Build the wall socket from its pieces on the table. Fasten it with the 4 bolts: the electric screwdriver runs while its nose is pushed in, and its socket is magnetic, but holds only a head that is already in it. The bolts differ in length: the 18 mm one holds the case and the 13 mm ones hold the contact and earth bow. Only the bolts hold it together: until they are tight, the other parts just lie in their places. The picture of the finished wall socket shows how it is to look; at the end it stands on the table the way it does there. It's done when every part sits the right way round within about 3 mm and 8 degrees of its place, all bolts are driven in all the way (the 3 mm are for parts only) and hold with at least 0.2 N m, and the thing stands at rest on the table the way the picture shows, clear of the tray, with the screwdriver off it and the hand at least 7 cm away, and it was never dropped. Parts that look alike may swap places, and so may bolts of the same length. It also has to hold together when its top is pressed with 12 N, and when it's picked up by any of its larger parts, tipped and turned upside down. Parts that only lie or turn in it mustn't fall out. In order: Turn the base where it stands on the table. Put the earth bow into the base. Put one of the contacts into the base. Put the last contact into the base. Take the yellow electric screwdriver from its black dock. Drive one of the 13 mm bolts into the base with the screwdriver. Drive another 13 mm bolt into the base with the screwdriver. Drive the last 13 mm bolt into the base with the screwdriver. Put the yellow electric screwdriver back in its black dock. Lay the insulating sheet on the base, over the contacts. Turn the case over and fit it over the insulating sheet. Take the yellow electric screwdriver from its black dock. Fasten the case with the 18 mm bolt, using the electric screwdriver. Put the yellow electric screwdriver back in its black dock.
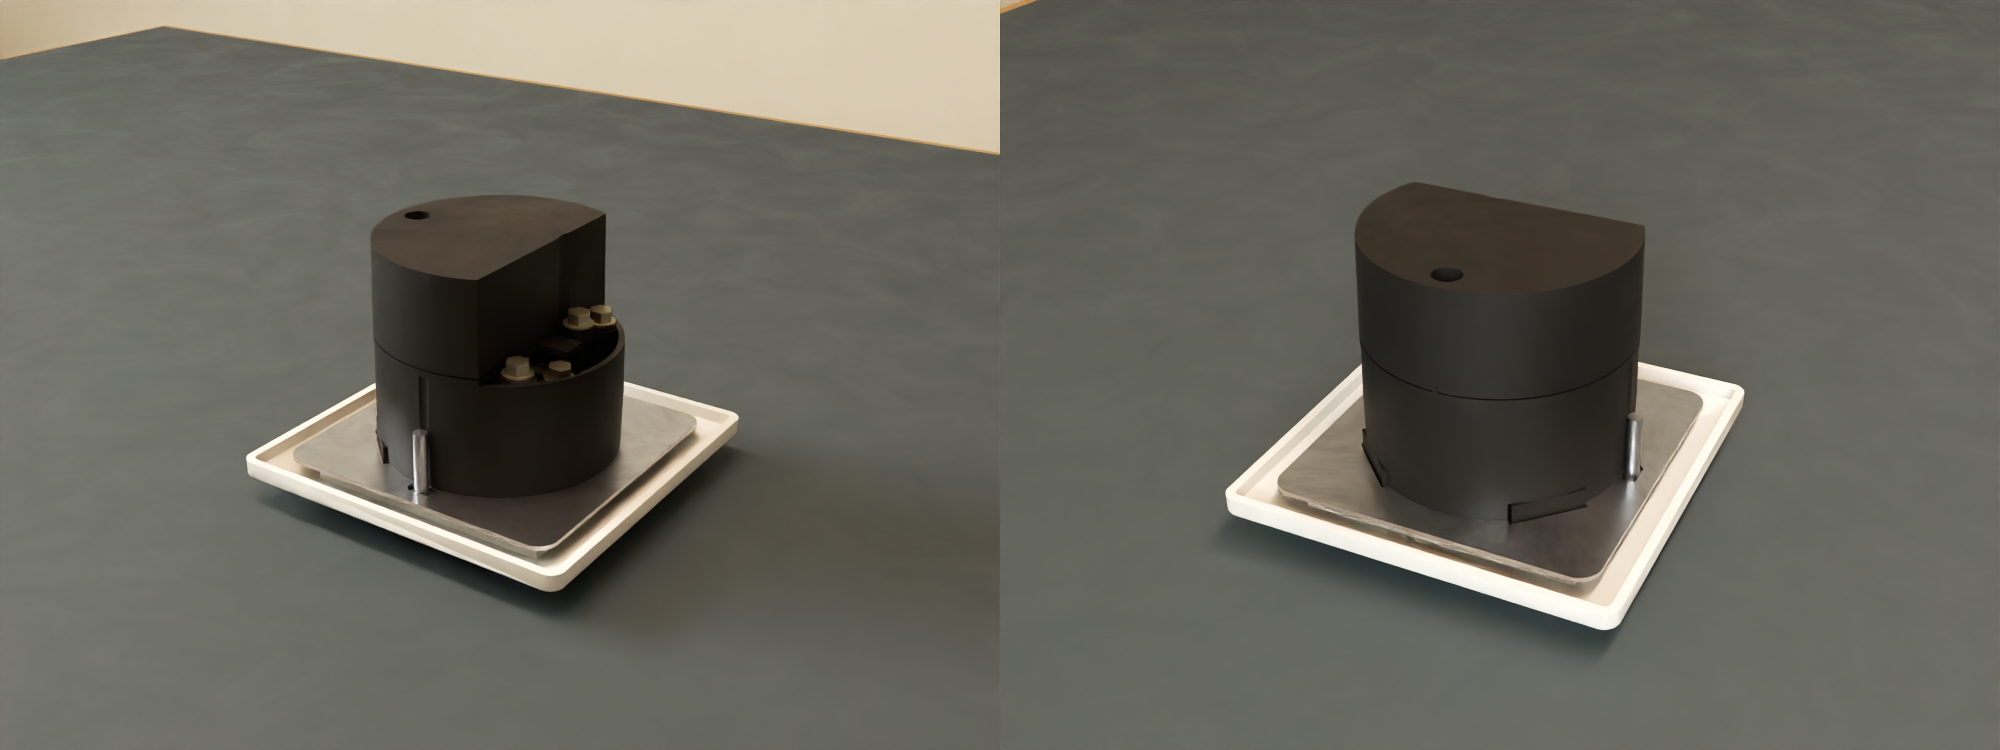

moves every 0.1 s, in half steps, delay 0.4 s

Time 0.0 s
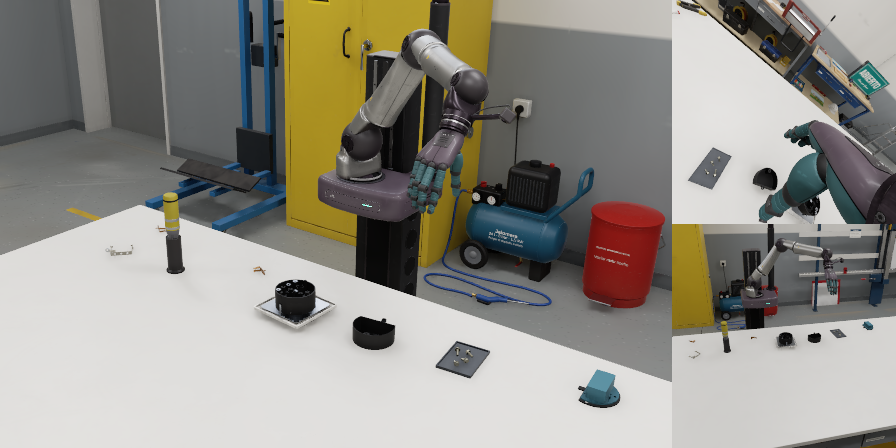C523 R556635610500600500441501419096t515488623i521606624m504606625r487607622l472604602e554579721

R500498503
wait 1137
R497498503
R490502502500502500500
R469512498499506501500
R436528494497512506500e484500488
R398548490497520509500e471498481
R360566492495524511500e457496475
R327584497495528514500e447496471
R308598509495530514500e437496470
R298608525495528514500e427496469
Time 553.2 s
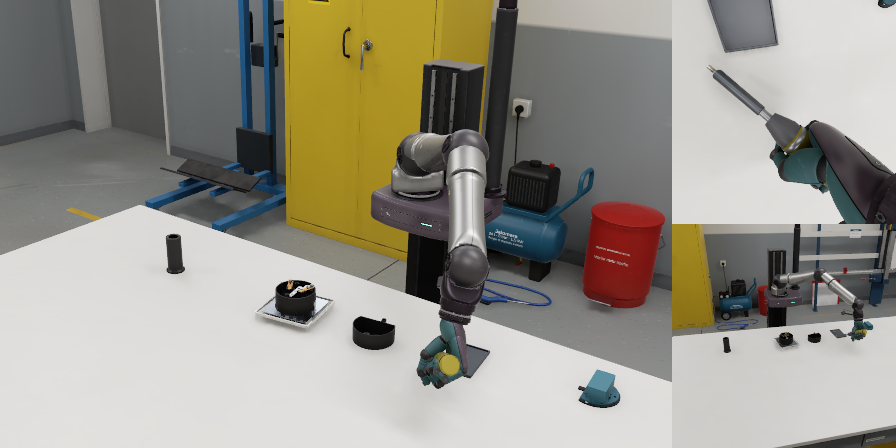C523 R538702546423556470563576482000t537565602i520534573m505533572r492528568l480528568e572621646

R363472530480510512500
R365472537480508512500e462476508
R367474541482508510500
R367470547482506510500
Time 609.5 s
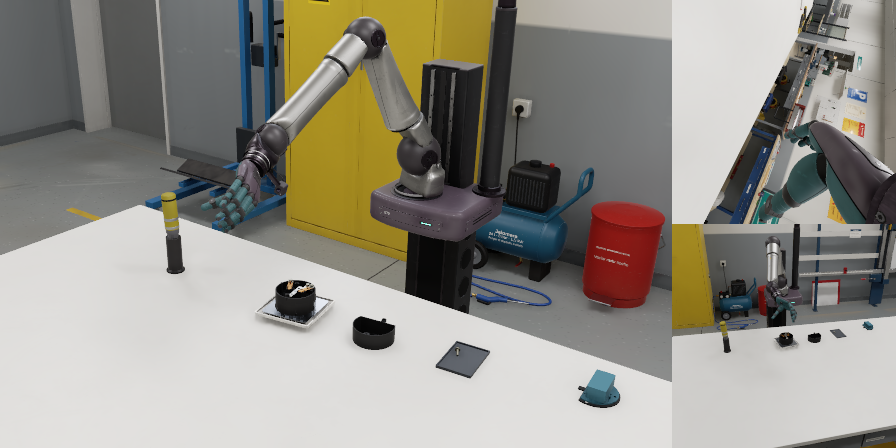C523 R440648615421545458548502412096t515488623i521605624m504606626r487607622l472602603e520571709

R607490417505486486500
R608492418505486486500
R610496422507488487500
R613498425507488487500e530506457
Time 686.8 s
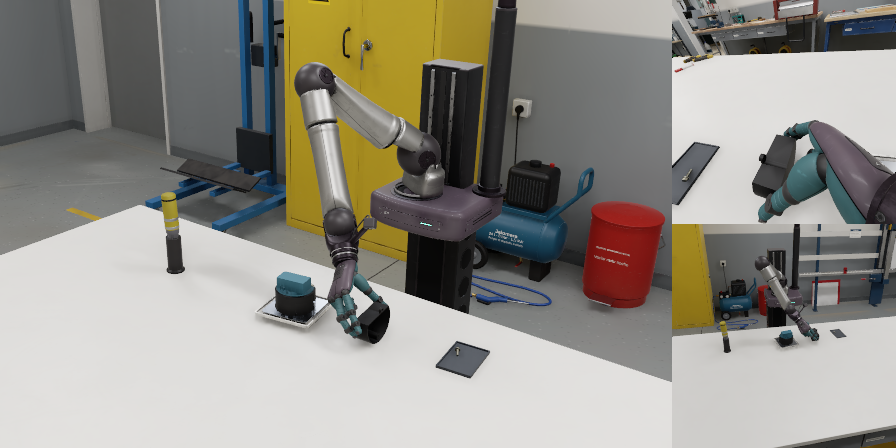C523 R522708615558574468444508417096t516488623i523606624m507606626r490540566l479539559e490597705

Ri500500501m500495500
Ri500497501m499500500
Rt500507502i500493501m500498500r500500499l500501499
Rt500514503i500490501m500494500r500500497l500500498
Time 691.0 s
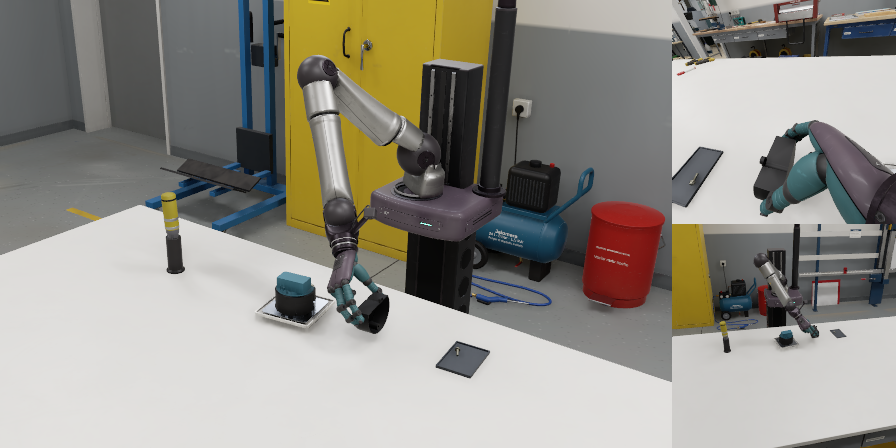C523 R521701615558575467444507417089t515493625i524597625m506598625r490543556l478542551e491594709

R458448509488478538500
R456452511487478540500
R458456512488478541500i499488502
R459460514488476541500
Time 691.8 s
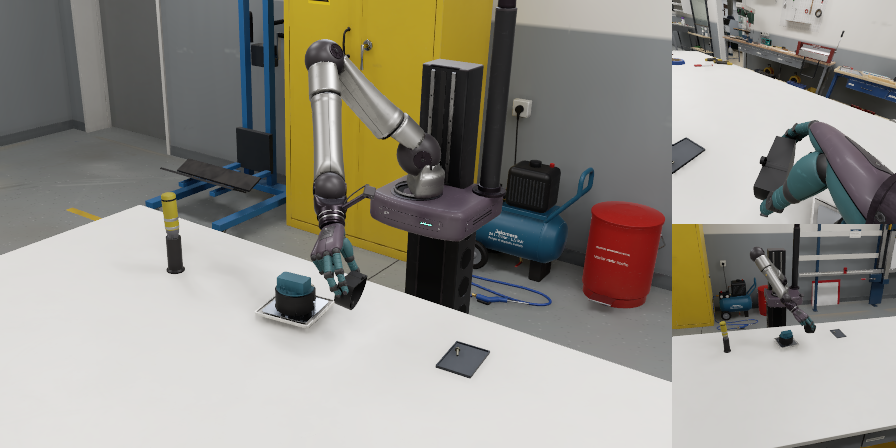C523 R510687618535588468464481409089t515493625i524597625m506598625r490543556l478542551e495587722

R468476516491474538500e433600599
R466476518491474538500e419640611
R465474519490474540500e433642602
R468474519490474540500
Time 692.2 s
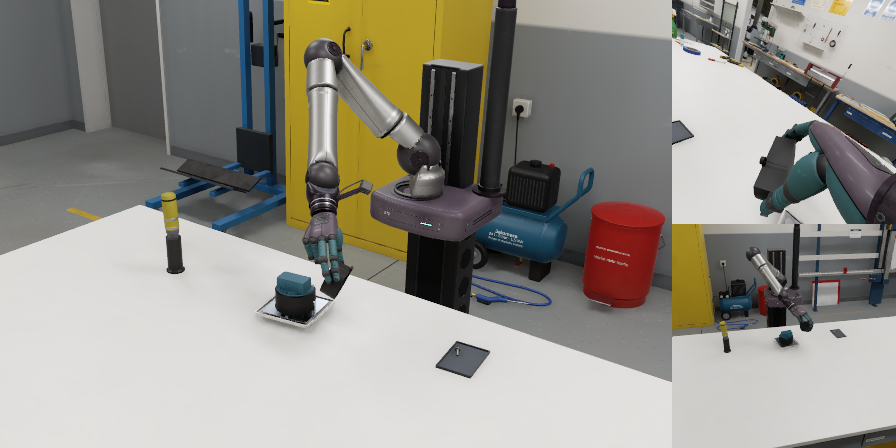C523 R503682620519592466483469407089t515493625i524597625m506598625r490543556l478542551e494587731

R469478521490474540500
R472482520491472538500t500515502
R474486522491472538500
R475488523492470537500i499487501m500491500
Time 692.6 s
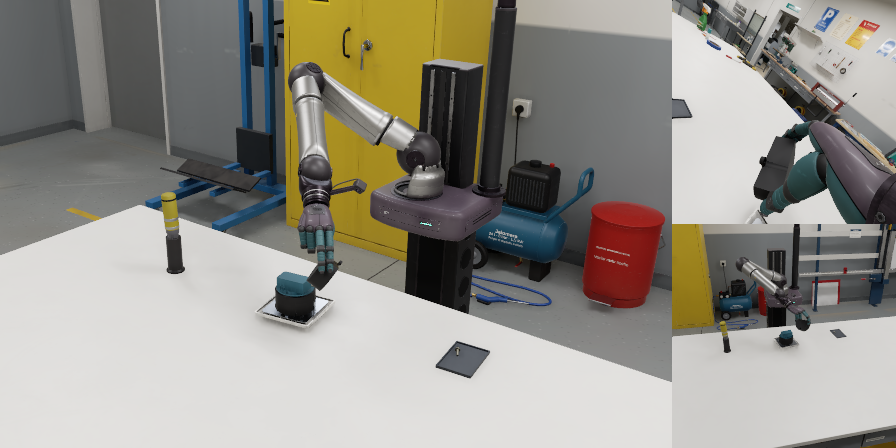C523 R497678623504593463504463407089t515493625i524597625m506598625r490543556l478542551e483605747

R477492525494470538500
R478494526494470538500t501515503
R478496526492470540500i499490501m500493500
R481498526494470538500
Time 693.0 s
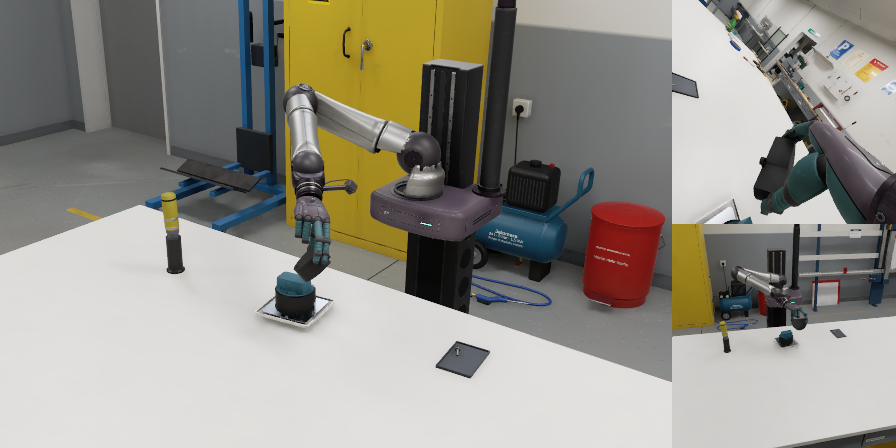C523 R491675626490590458526462411087t515494625i524597626m506597625r490543556l478542551e479622757

R482502527494470538500t501515503
R484504529495470537500
R484506532495468537500
R487510534495468537500e512572522
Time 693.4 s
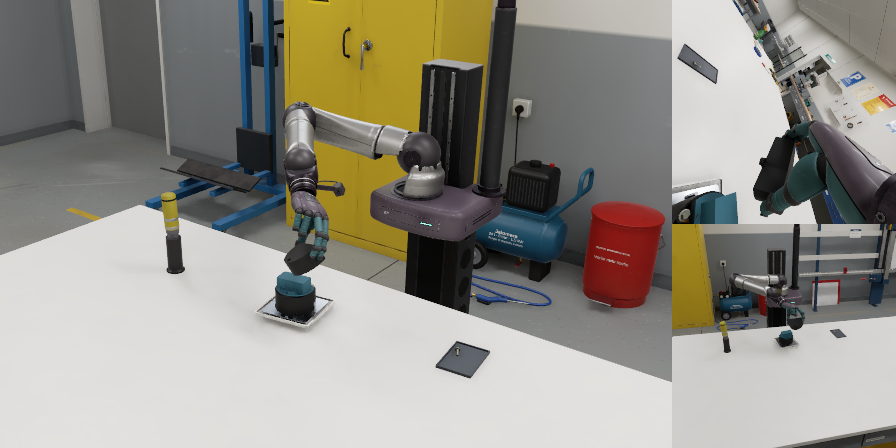C523 R487675629478585452548466419088t515493624i524596625m506597625r490543556l478542551e478636763

R488512536494466536500t500515502
R490518537495466534500
R490522537495466534500i500489501
R491532536497470533500t499515502i500488501
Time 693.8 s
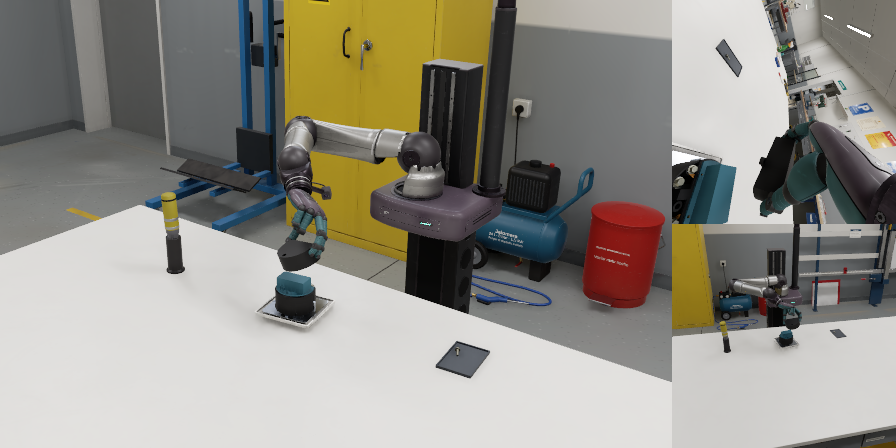C523 R483675634470578445567476430089t515493624i524596625m506597625r490543556l478542551e479647767

R494538533496474527500
R498542526499480521500t500515503i499489501
R499542518500484514500
R502536510500490508500
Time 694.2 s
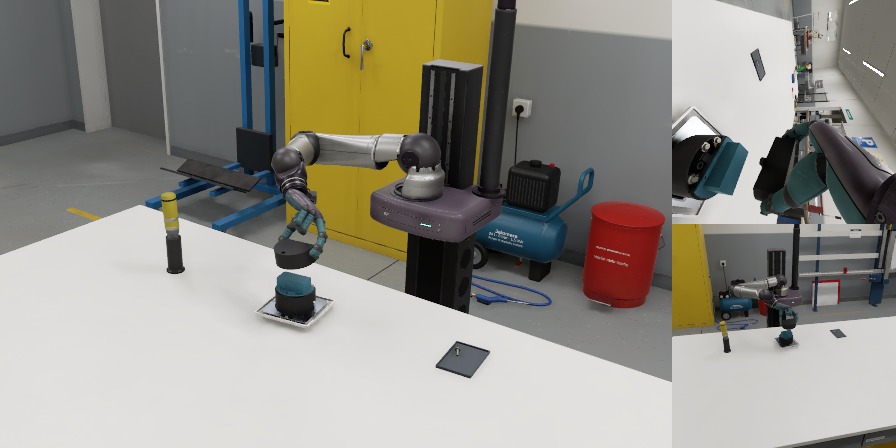C523 R481678639467570436583489445087t515494624i524596625m506597625r490543556l478542551e482658771

R502526504t501515503
R501516501
hold
hold
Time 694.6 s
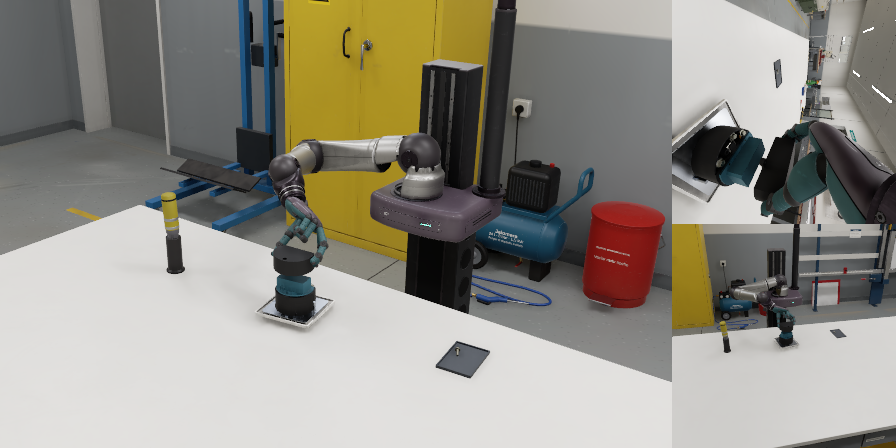C523 R480684643467565432589499455088t514493624i524596625m506597625r490543556l478542551e485665773

hold
hold
hold
hold
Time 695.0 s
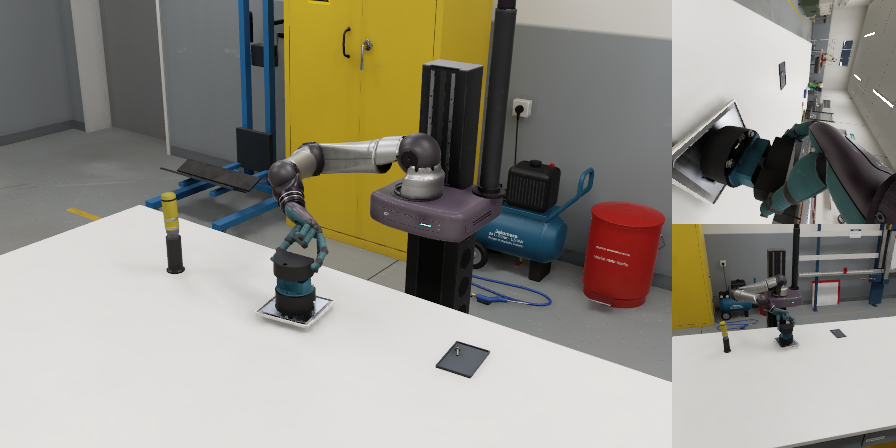C523 R480687643467565431590499456089t515492624i524596625m506597625r490543556l478542551e485667774

Rt501515503
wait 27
R501500501
R503502503499498499500
R503506503496498499500
R503510503494496497500
R503516503494496497500
R504520501e513534498
R504524501497496497500
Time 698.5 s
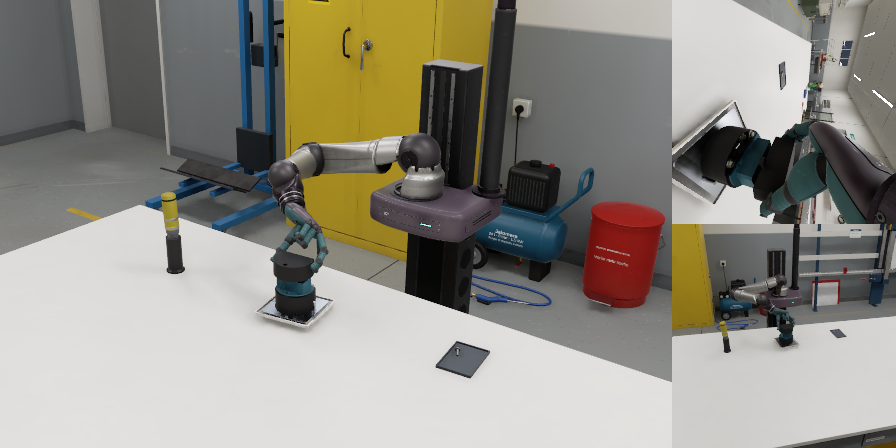C523 R480688643467565431590499456089t515492624i524596625m506597625r490543556l478542551e485668774

R503526500
R501526501
R501522501
R501518501
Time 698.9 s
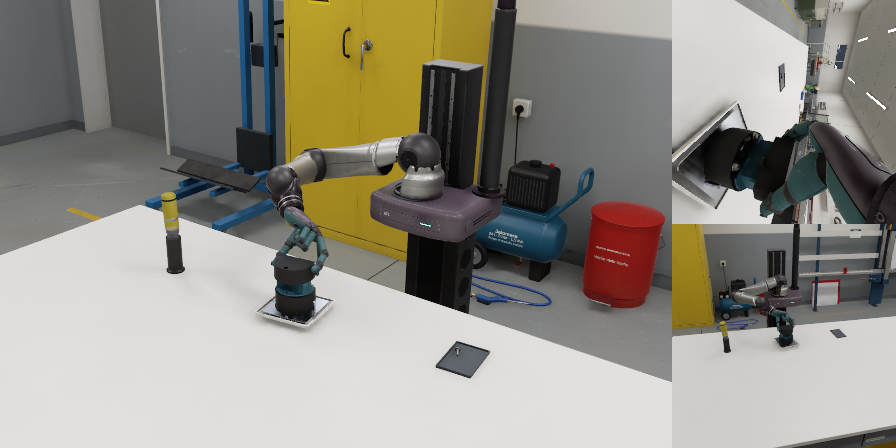C523 R480690644470563429591496458089t515492624i524596625m506597625r490543556l478542551e487672774

R503512500
R503508500
hold
hold
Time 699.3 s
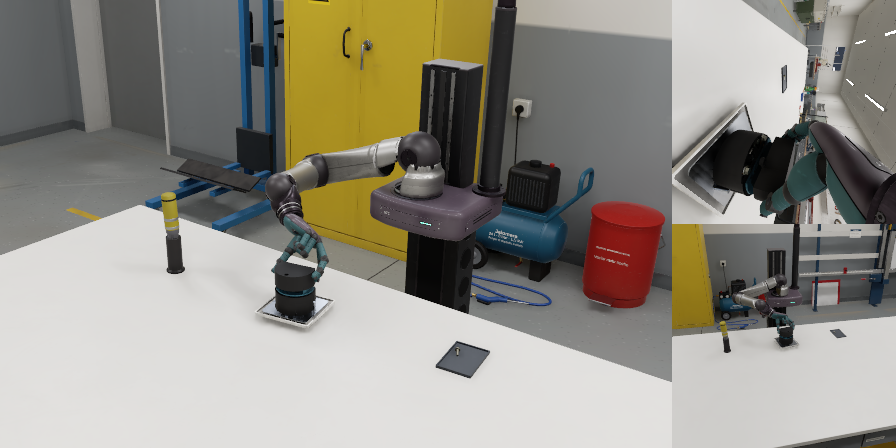C523 R481694644471563428591495459089t515492624i524596625m506597625r490543556l478542551e489676774

R500500500
hold
hold
hold
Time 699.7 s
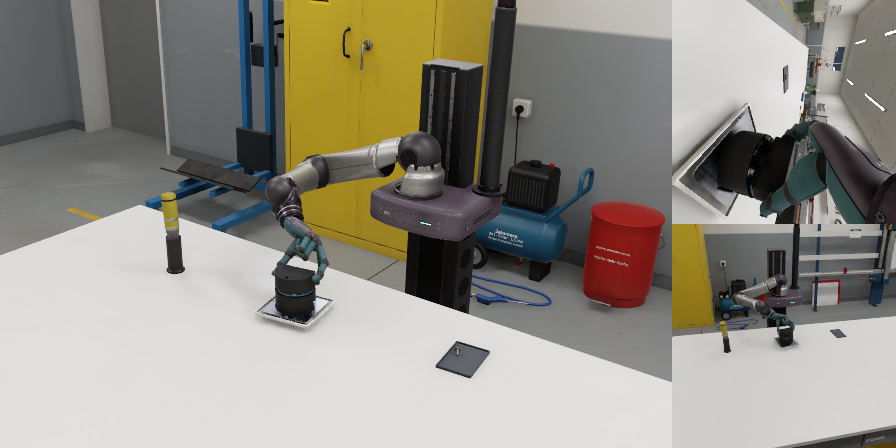C523 R481696644471563428591495459089t515492624i524596625m506597625r490543556l478542551e489677774

hold
R503500500
R503502500m500493500
R503506500
R503508500
R501508501
R501508501
R501506501
hold
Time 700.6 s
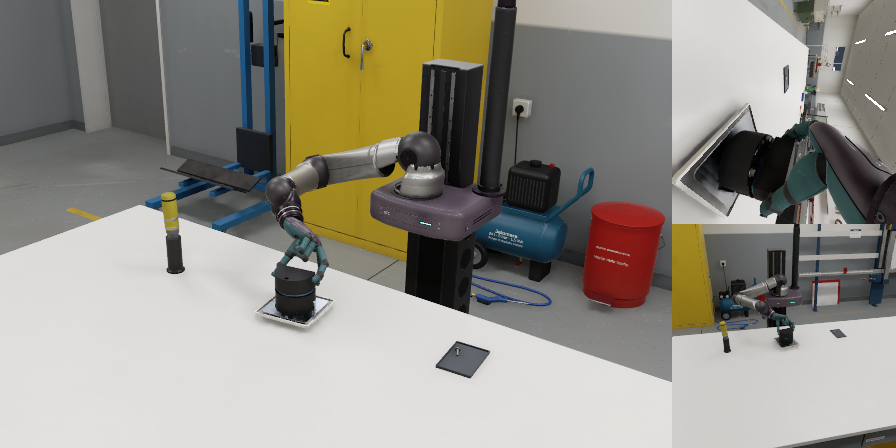C523 R481696643471563428591495459089t515492624i524596625m506597625r490543556l478542551e489677774

R503502500
R503498500
hold
R500498500
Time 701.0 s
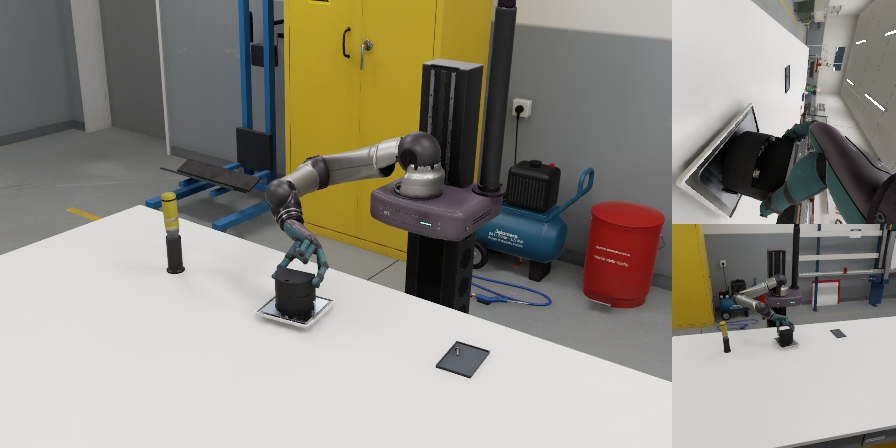C523 R481698643471563428591495459089t515492624i524596625m506597625r490543556l478542551e490678774

hold
hold
hold
hold
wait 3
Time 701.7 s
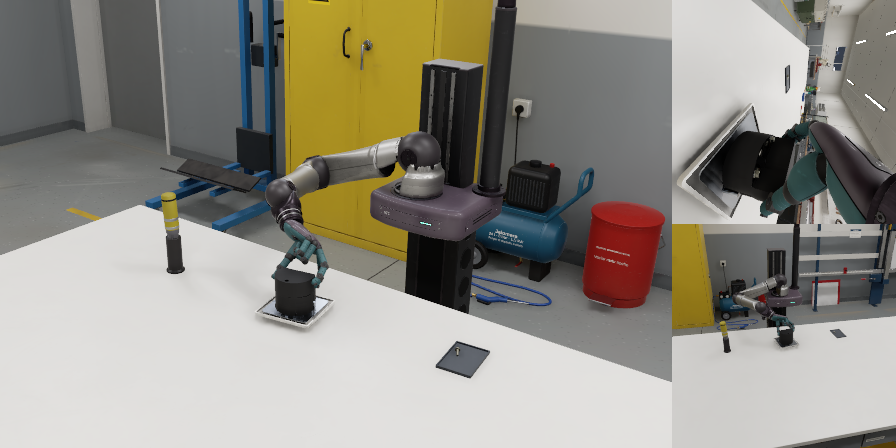C523 R481698643471563428591495459089t515492624i524596625m506597625r490543556l478542551e489678774

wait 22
Rt501515503
hold
hold
Rt501513502i499491501m500494500
Rt500505501i499496500m500498500
Rt500499500i500501500m500501500
Rt500497499i500503500m500503500
Rt500497499i500501501m500505500
Rt500498499i500508499m500508500r500498504l500499503
Rr500499503
Ri500505499r500498507l501498506
Rr500499504l500499504
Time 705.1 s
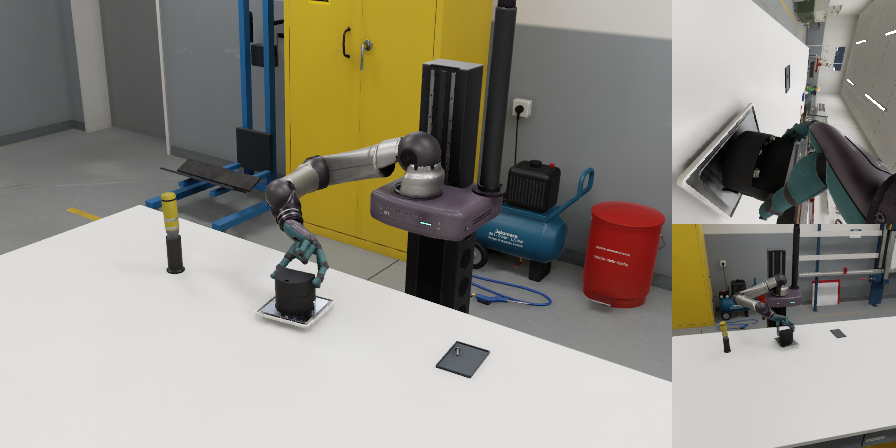C523 R481698643471563428591495459094t515490624i524599625m506600625r490543556l478542551e489678774

Rr500500504l500500502
Rr500500502l500500502
Rr500500502l501499503
Rr500499502
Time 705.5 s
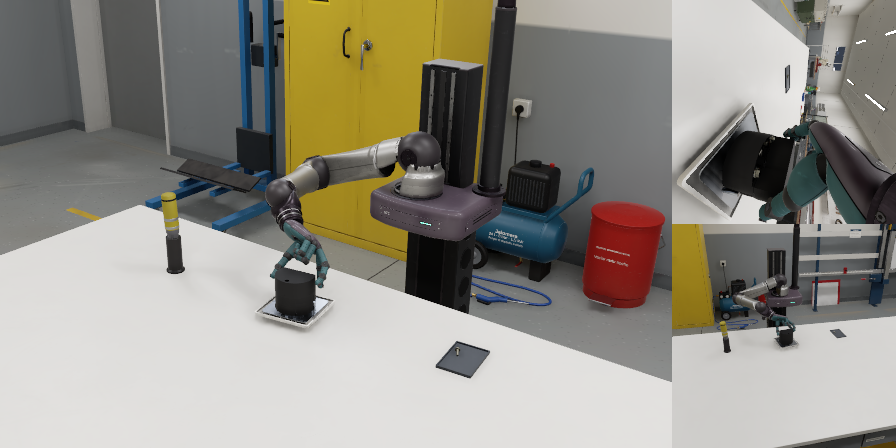C523 R481698643471563428591495459096t515488623i524606624m506607625r490541561l479540555e489678774

hold
Rr500499501
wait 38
R503498503
R504496504
R506492508
R507486513
R510478521
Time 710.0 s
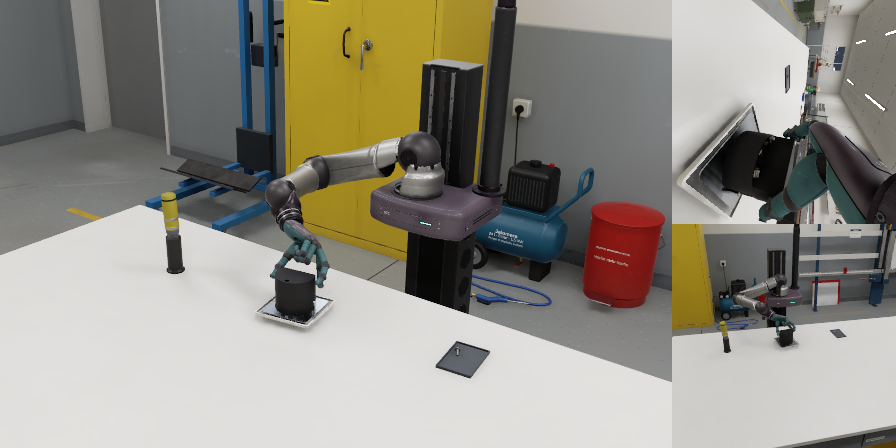C523 R481698643471563428591495459096t515488623i524606624m506607625r490540566l479539560e489678774

R513470527
R513462529
R512460528
R510466524
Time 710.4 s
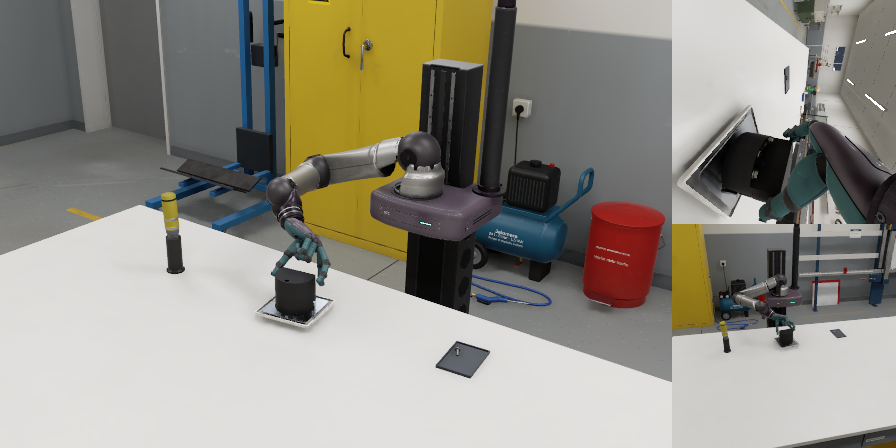C523 R481697645471563428591495459096t515488623i524606624m506607625r490540566l479539560e490677775

R507474518
R506484511
hold
hold
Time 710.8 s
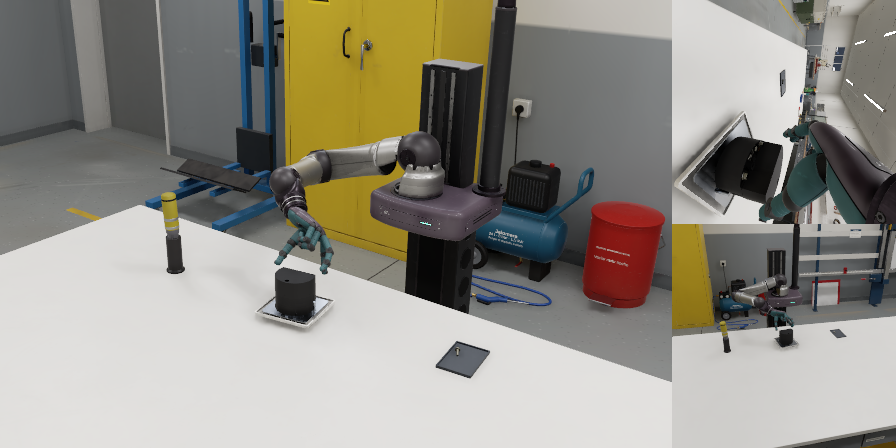C523 R483691649471563428591495459096t515488623i524606624m506607625r490540566l479539560e492675779

hold
hold
hold
hold
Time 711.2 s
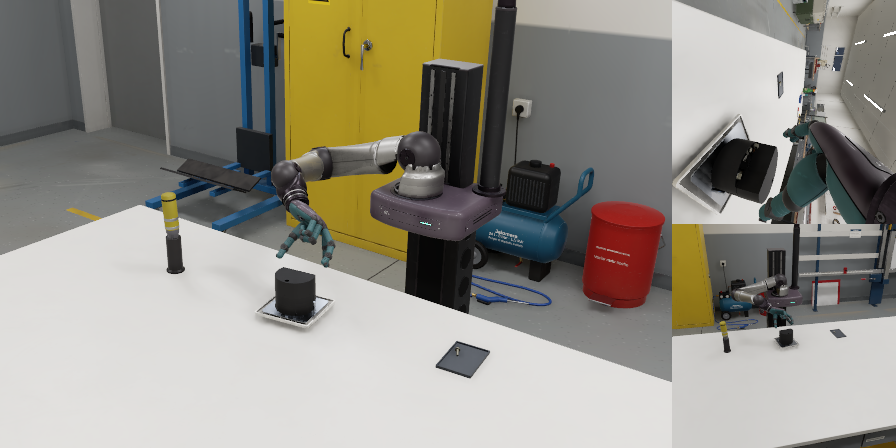C523 R484688651471563428591495459096t515488623i524606624m506607625r490540566l479539560e493673781

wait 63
R503496500
R503490500
R503478500
R503460500e491484497
R503442500
R503420500
R501404499
R501392499e477440489
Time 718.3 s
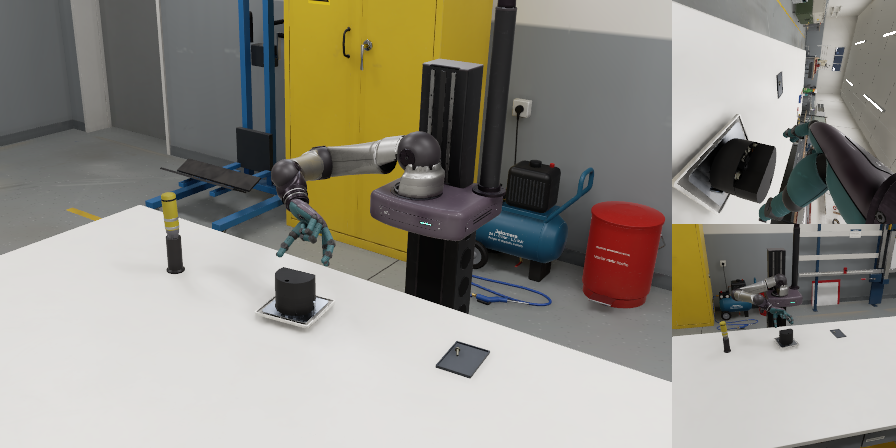C523 R484687651471563428591495459096t515488623i524606624m506607625r490540566l479539560e492672781

R501388501
R501386501
R503386500
R501388499e481436482
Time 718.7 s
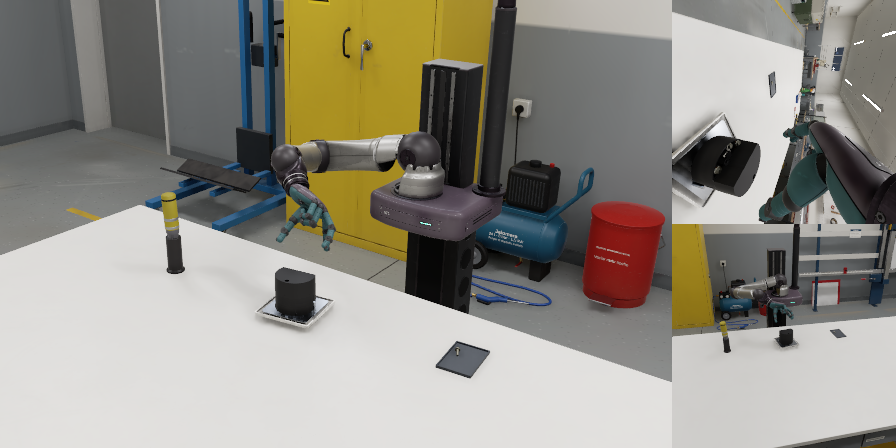C523 R484676651471563428591495459096t515488623i524606624m506607625r490540566l479539560e490666780

R501390499
R503400500
R503414500
R503436500
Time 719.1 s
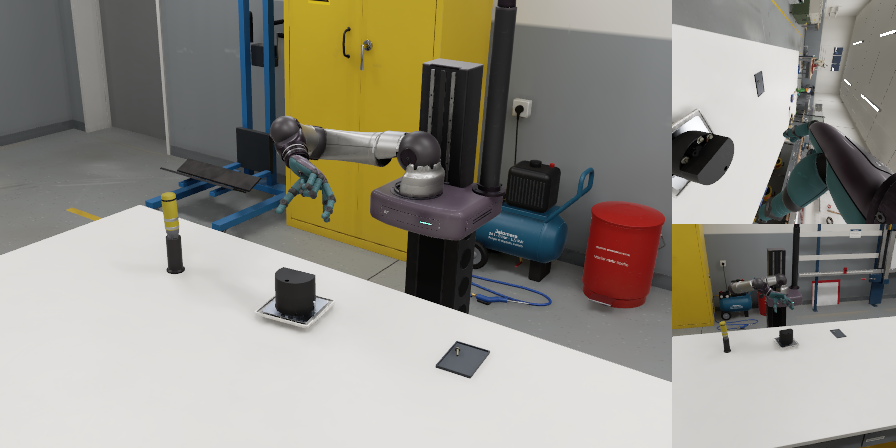C523 R484658651471563428591495459096t515488623i524606624m506607625r490540566l479539560e486655778

R503456500
R503474500
R503488500
hold
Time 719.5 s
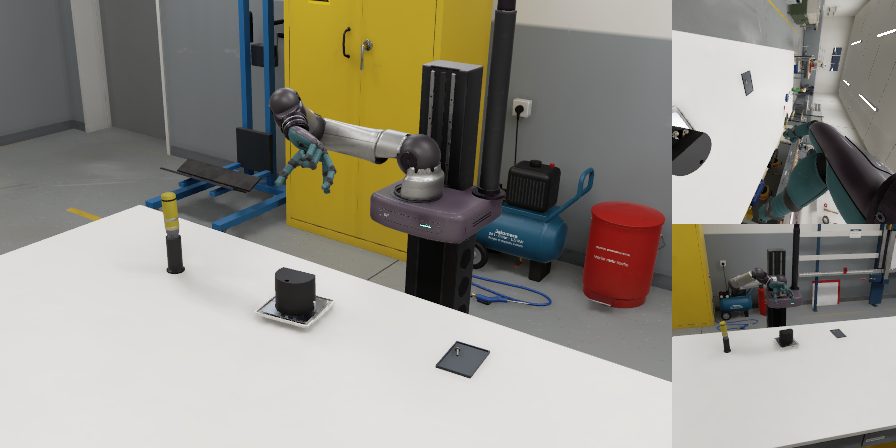C523 R484643651471563428591495459096t515488623i524606624m506607625r490540566l479539560e484645776

hold
hold
hold
hold
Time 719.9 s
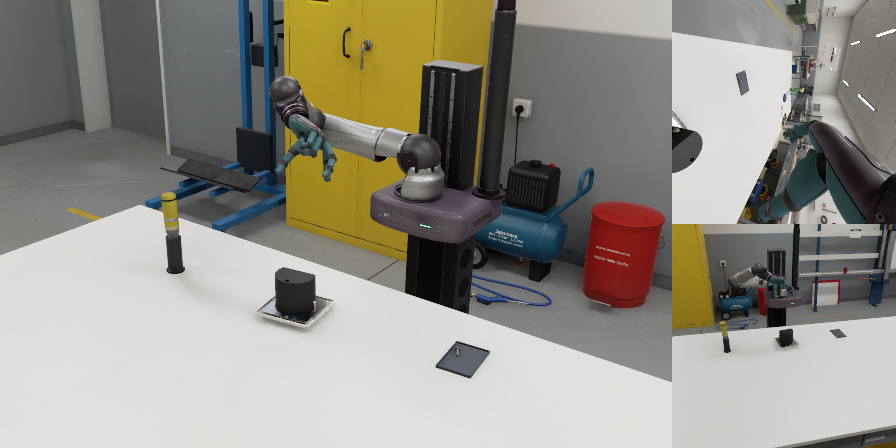C523 R484636651471563428591495459096t515488623i524606624m506607625r490540566l479539560e484642775

R501500499
R500506492500502500500
R495514482499504499500e500488497
R491524469498508496500
R485536458498512496500e500474494
R479548450497516494500e500468492
R472562443497520494500e501458490
R463574443497524494500e501454487
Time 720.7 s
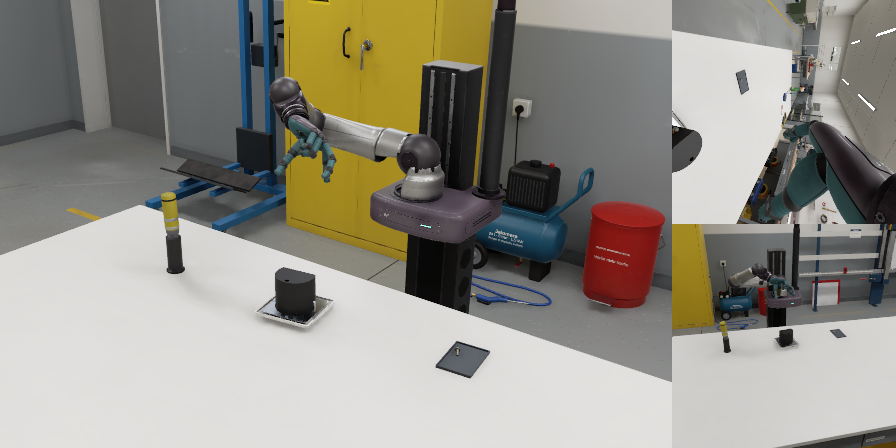C523 R484637650471563428591495459096t515488623i524606624m506607625r490540566l479539560e484642774

R453588444496528496500e501450484
R441600452496534499500e502446483
R428612465496538502500e505442480
R416618484497542506500e507440479
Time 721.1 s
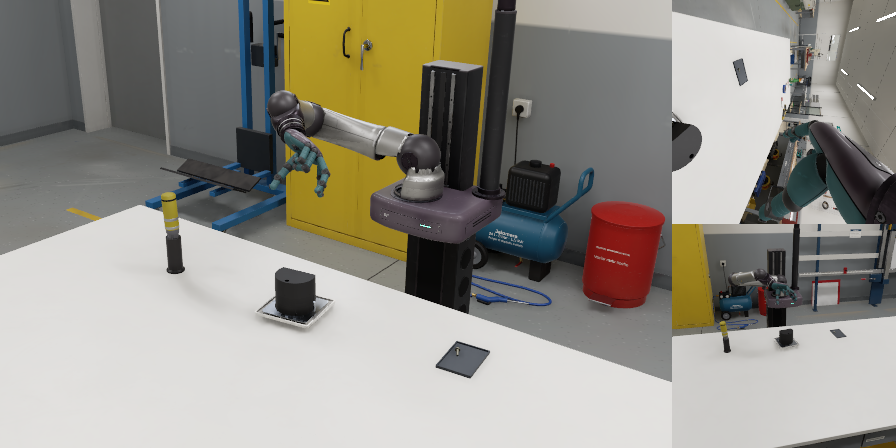C523 R480644642467563430587492452096t515488623i524606624m506607625r490540566l479539560e484637773

R407620505496546510500e508436477
R396618528496548516500
R388612554496550521500
R382602581499550527500e516430471
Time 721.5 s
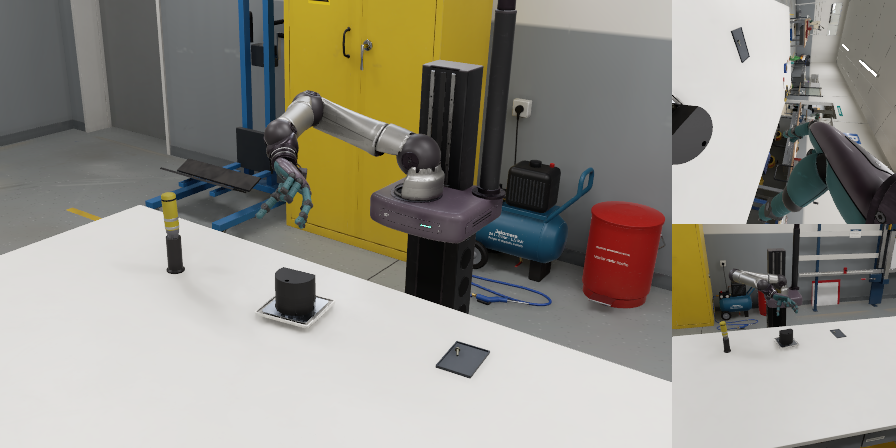C523 R471659634457563435577489438096t515488623i524606624m506607625r490540566l479539560e484629770

R382586603499550533500e521430470
R384566624501548537500e523434470
R389546640501546540500e523434467
R397524648502542541500e523436467
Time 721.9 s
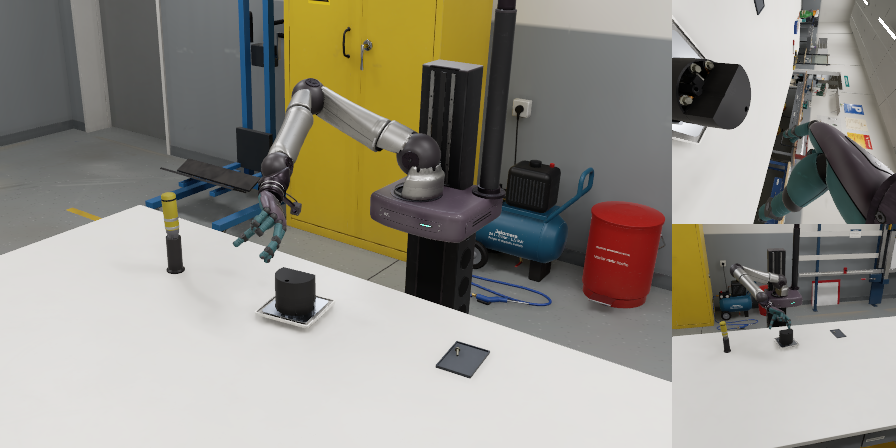C523 R453678637438558448560492420096t515488623i524606624m506607625r490540566l479539560e485619766

R410506649504540542500e522442468
R424490646504536542500e521448470
R437478639504532540500e521454473
R449468626504526537500e518460476
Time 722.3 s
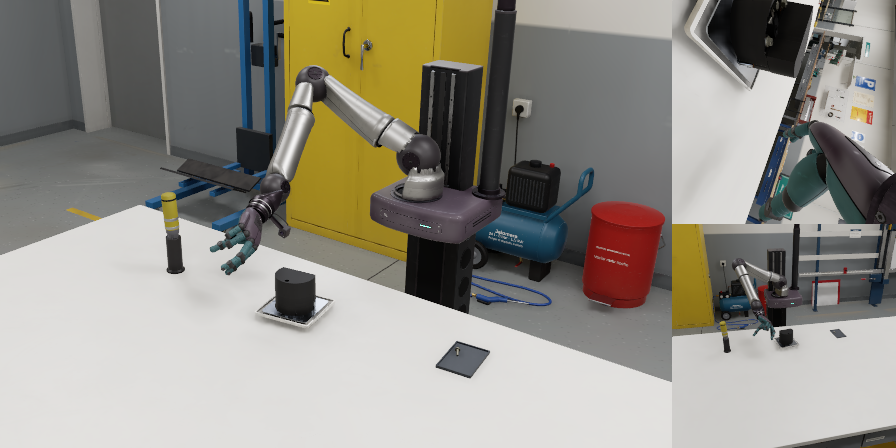C523 R434691655417545467537501407096t515488623i524606624m506607625r490540566l479539560e488609762

R462466610502522532500e517468480
R474468588503516528500e514476483
R483472567503512523500
R491480544503508514500e505488491
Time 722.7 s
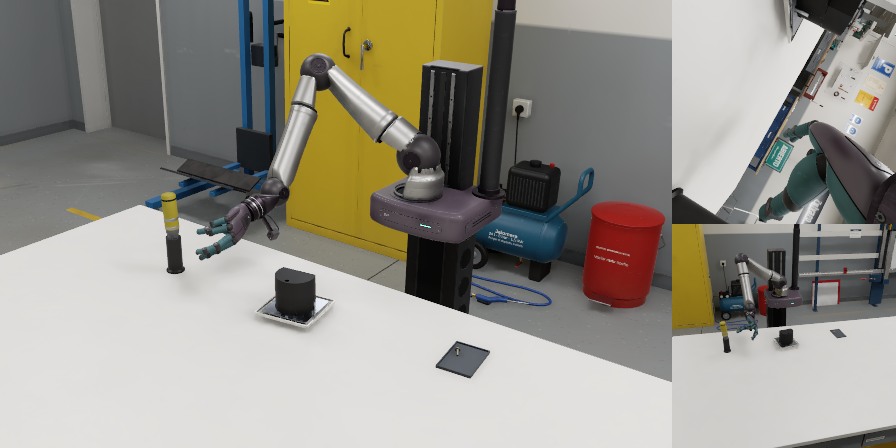C523 R421691676405527484519508402096t515488623i524606624m506607625r490540566l479539560e491601758

R495488526
hold
hold
hold
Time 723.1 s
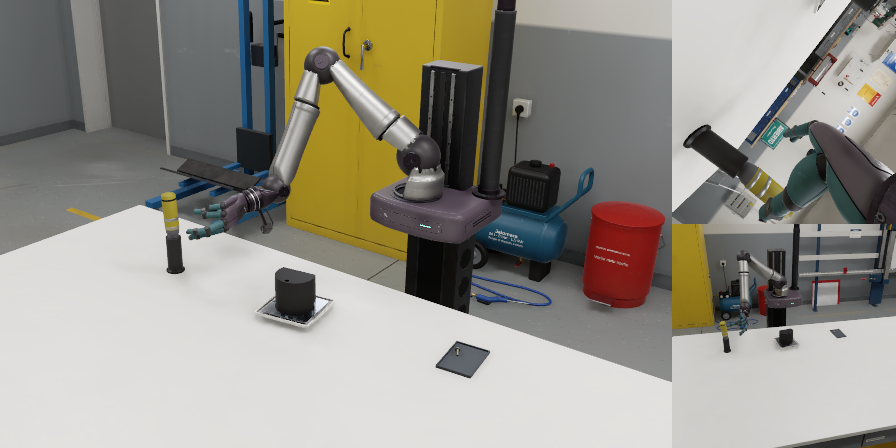C523 R414685694401511495506511401096t515488623i524606624m506607625r490540566l479539560e494596755

hold
hold
hold
Rr500500501
Ri499500500r499499509l500499503
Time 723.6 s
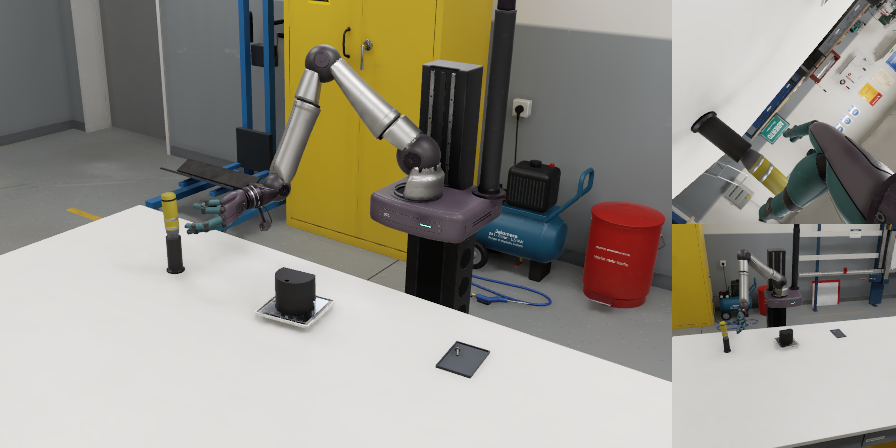C523 R413683698400506498503513401096t515488623i524606624m506607625r490540566l479539560e494595755

Ri498500500m499500500r498507535l501499520
Ri497500500m498500500r497538553l498518543
Ri498500500r497560543l493554542
Rr498553519l491562521
Rr501532501l495542501
Rr501514498l500517495
Rl501507496
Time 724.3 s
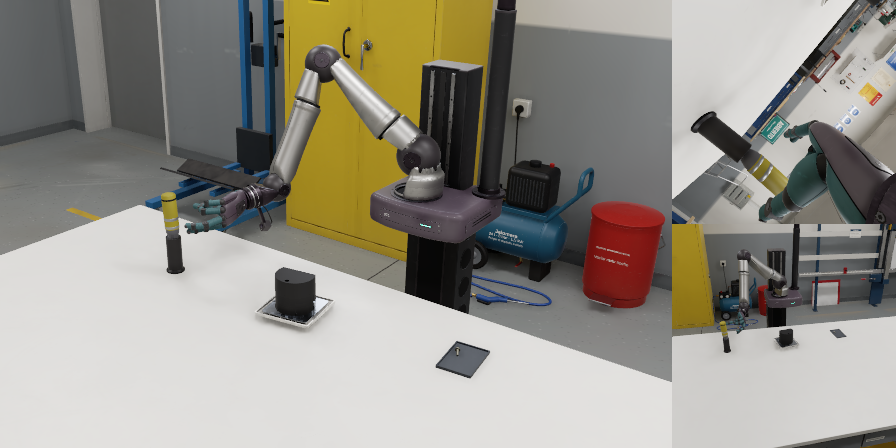C523 R413683698400506498502513401096t515488623i522606624m505607625r488548603l480538583e494595754

Rl500505497
Rr500501500
Rl500501500
hold
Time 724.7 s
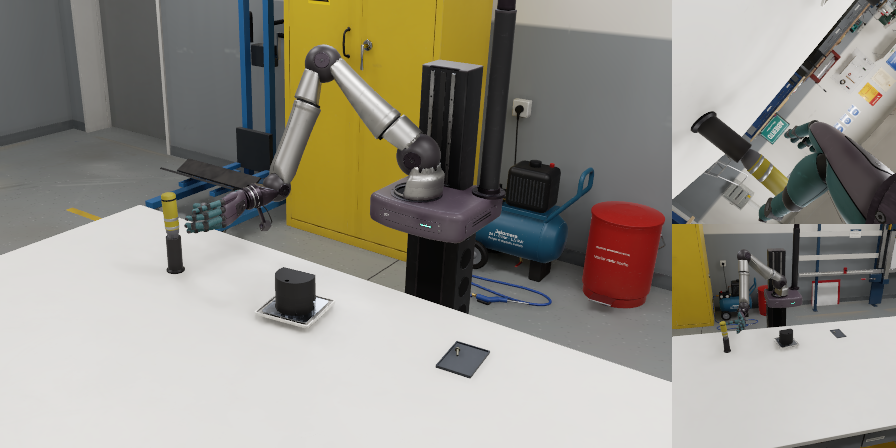C523 R413683698400506498502513401096t515488623i521606624m504607625r487604622l472599605e494595754

Rl501500500
Rl500501500
hold
hold
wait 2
